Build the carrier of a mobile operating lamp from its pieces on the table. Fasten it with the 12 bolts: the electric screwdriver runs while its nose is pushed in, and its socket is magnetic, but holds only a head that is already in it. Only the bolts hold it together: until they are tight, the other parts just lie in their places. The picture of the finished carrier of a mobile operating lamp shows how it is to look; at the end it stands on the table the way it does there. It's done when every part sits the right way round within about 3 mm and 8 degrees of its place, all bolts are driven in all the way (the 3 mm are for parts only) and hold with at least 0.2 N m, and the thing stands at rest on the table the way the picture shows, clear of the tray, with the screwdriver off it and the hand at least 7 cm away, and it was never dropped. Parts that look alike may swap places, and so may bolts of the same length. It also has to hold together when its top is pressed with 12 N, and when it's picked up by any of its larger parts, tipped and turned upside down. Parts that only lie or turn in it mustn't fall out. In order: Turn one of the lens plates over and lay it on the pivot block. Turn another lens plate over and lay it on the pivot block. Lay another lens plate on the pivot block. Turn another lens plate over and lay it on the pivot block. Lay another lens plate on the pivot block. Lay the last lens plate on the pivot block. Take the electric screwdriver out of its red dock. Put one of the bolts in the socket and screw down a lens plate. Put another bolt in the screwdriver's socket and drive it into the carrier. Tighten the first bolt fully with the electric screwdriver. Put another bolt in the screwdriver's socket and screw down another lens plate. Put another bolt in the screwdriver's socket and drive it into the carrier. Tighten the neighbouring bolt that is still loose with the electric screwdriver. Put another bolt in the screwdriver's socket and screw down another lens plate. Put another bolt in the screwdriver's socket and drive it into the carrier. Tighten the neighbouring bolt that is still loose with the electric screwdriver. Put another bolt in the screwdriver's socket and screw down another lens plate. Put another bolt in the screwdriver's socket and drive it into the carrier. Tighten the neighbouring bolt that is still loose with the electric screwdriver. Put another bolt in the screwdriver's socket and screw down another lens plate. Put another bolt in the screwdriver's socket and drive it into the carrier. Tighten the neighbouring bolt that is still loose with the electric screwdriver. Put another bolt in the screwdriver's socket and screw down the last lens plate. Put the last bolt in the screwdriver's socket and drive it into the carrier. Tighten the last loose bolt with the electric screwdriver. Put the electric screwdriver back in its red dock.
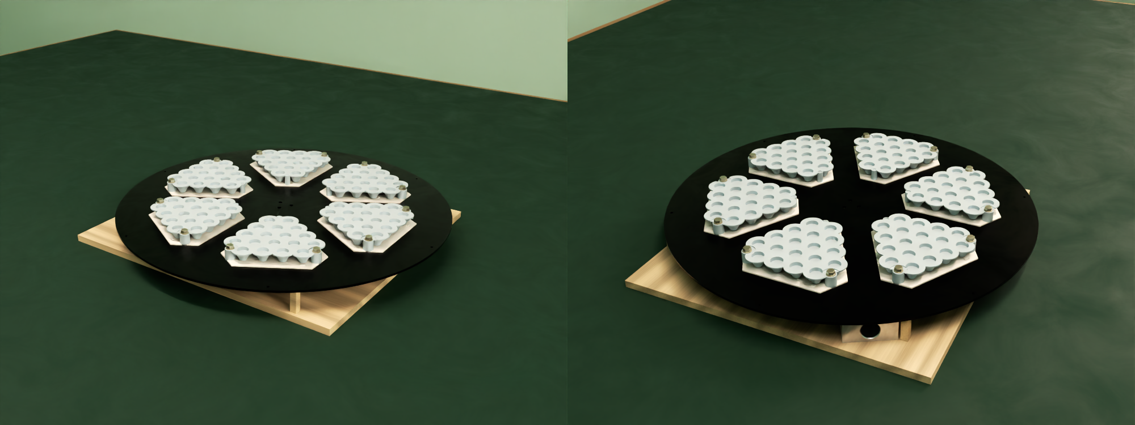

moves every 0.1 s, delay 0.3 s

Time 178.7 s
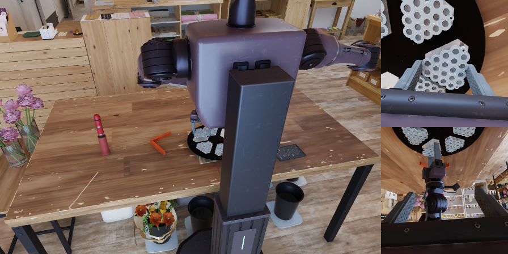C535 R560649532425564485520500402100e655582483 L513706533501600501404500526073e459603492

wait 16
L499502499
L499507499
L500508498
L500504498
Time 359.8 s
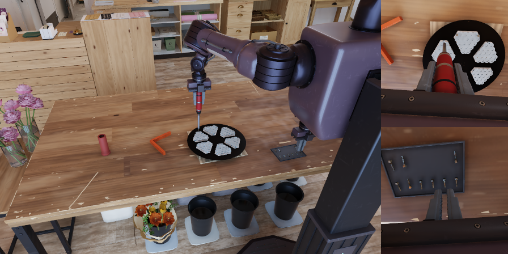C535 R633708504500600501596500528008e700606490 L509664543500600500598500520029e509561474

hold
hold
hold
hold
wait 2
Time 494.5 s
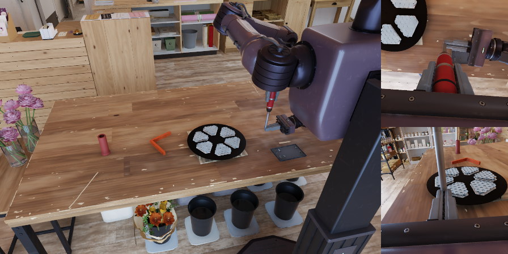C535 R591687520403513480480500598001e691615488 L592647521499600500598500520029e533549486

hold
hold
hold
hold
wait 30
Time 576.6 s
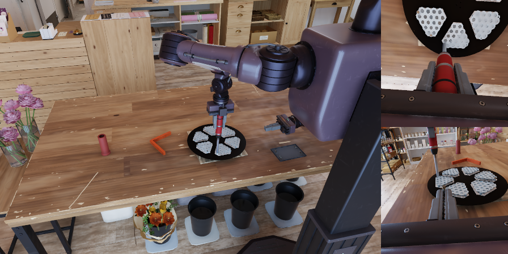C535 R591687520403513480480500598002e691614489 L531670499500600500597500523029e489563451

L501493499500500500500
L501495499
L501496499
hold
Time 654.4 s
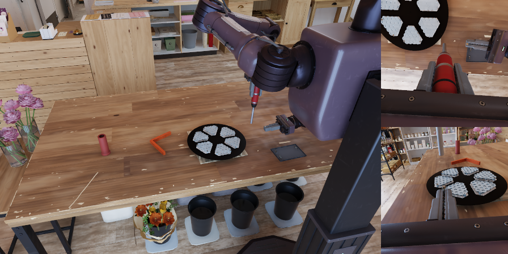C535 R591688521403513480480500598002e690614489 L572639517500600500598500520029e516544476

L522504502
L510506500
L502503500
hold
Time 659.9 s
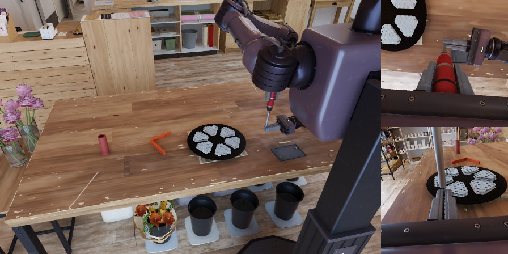C535 R591688521403513480480500598002e690614489 L592646521500600500598500520029e534546485

hold
L499500497
L499497497
L499498497
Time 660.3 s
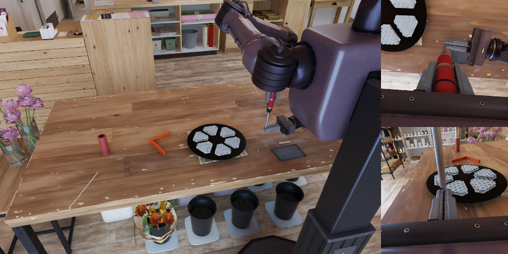C535 R592689521403514480480501598002e690614489 L592648521499600500598501521029e535548486

hold
hold
hold
hold
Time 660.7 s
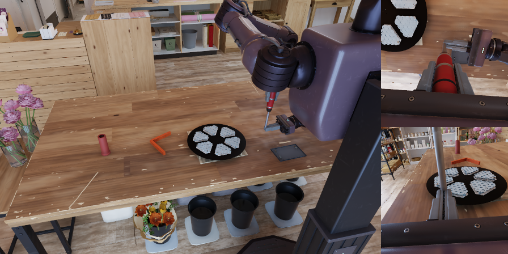C535 R591688521403513480480500598001e690614489 L592647521499600501598500520029e534547485

L499500498
hold
hold
hold
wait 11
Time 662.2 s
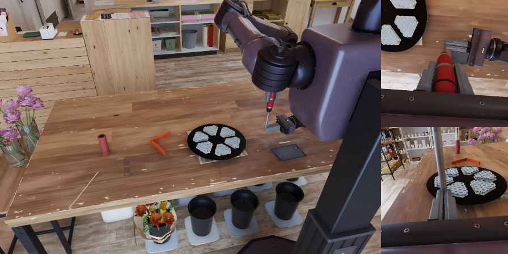C535 R591688521403513480480500598001e690614489 L592647521500600501598500520029e534547485

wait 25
R500499499500500500514
R500499499500500500508
hold
hold
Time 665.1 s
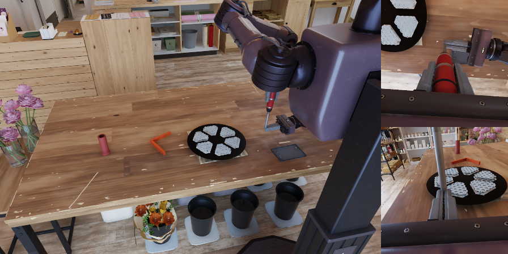C535 R591688521403513480480500598001e690614489 L592647521500600501598500520029e534547485

hold
hold
R502499499 L497499498
R511501500498500499500 L490497497
R519504501494501495500 L480496495
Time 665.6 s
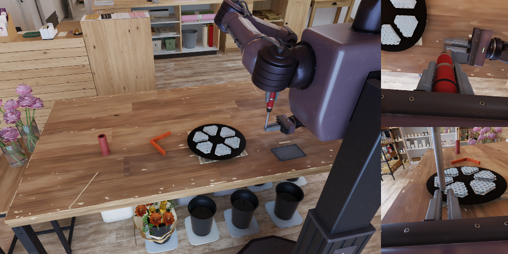C535 R591688521403513480480500598008e690614489 L592648521500600500598500520029e534547485

R520506499485504488500 L472500493
R516506497477506482500 L466506491
R513505496473508480500 L463511490
R512505496473510479500 L462514490e476503488
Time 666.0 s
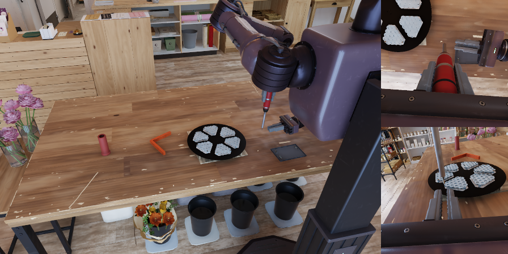C535 R597689521403517480482509598008e693613489 L586647520500600500598500520029e530547484

R513506496474511479500 L461515491
R514506497475513480500 L463515491
R513507496475515480500 L469518491
R512507496476517480500 L476518492
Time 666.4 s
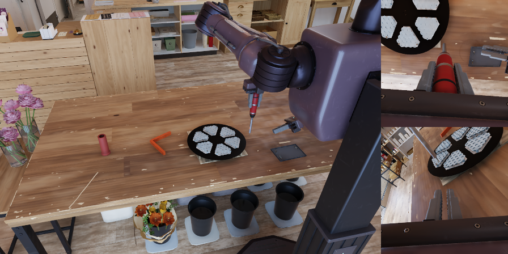C535 R603692520410539482504550587008e701608489 L570653516500600500598500520029e518548479

R513507497478518479500e504493501 L487516495
R514506497478520480500 L496512497
R515505498479522481500 L500505499
R515505497481522481500
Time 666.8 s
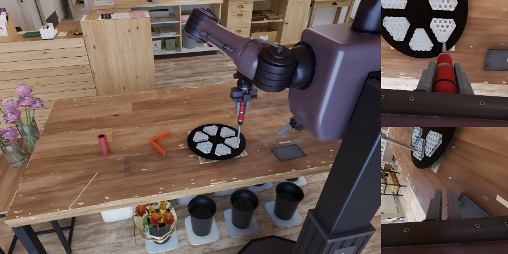C535 R609696519421559484541571557008e706604488 L557662513500600500598500520029e509551473

R514505497482524481500
R513506497484525481500
R513505498485526481500
R514504498486528482500
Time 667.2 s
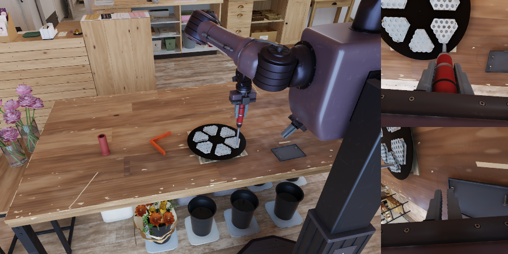C535 R616698519437576487575565515008e708602487 L557664513500600500598500520029e509553473

R515504498489529482500
R515505497490529482500
R513504498492530483500
R513505498493530483500
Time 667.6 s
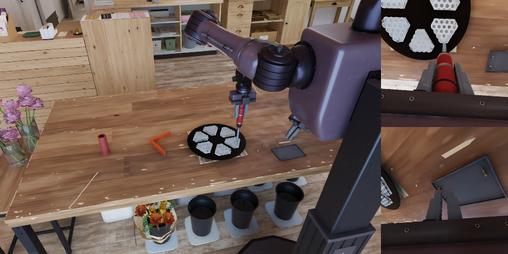C535 R623701518456589491586539468008e708603487 L557664513500600500598500520029e509553473

R514505498495531484500e488505506
R514504497497531484500
R514503497499529485500
R512503497500526488500
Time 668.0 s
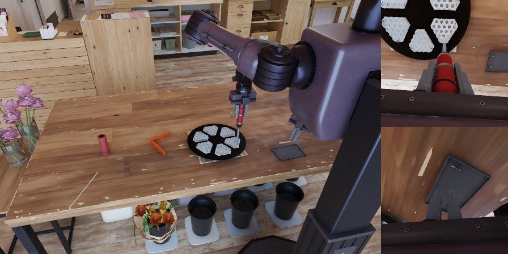C535 R628703518475597495572515432008e705605488 L557664513500600500598500520029e509553473

R508506497501518492500
R504507497501510495500
R502504498500505497500
hold
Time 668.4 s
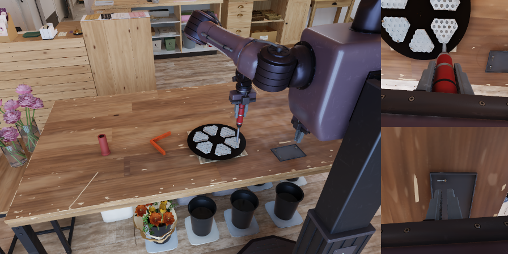C535 R634705517495600499537501407008e701608489 L557664513500600500598500520029e509553473

hold
hold
hold
hold
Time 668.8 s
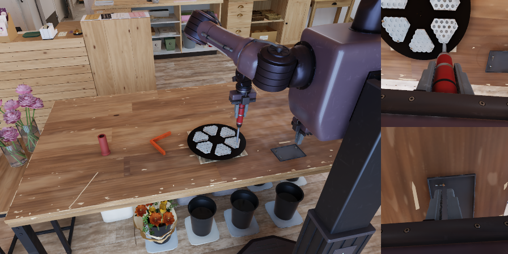C535 R635707517500600500527500404008e699609489 L557664513500600500598500520029e509553473

hold
hold
hold
hold
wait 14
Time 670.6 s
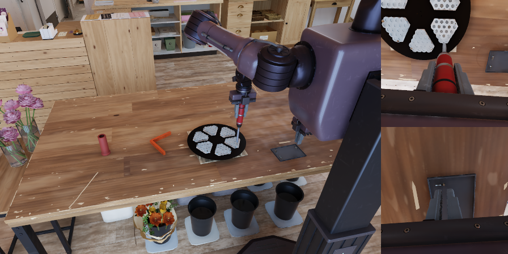C535 R635707517500600500528500404008e699609489 L557664513500600500598500520029e509553473

hold
hold
hold
hold
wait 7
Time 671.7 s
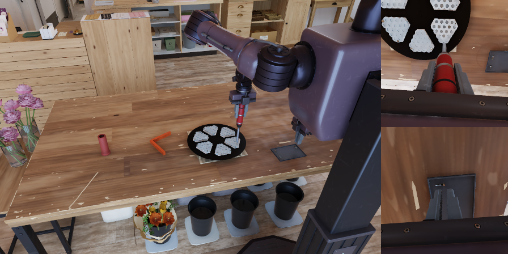C535 R635707517500600500528500404008e699609489 L557664513500600500598500520029e509553473

hold
hold
hold
hold
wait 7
